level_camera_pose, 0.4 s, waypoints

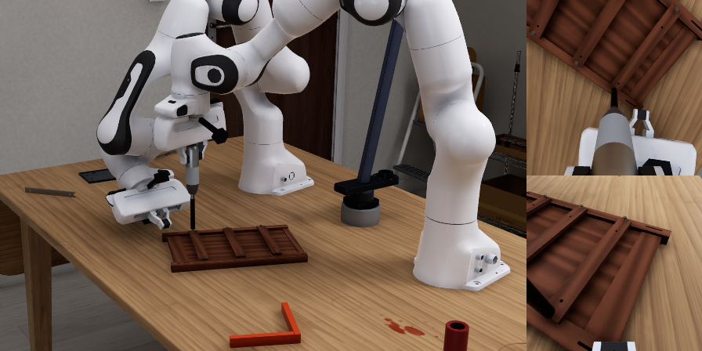R -226 729 1875, 54 53 -66, -77 0 -63, 0. L -158 563 1881, 1 100 0, -66 0 -75, 32. Camera 774, 0 31 95, 100 -2 0
R444682719554553434423500437000 L461641720501600500434500425032

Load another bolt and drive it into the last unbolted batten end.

L461640720501600500434501425000
